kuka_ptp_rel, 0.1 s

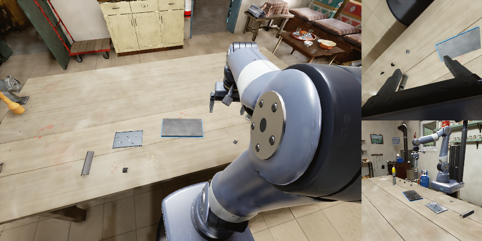R joints 23 3 101 -4 72 1, 351 -137 257, 3 -8 -100, 39 92 -6, 104. Torso joints 430. Base. Camera 13 134 689, 60 -16 -78, -25 -97 0

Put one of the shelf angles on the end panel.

PTP_REL {A1 0.27, A2 0.69, A3 1.68, A4 -1.42, A5 -2.96, A6 6.56}
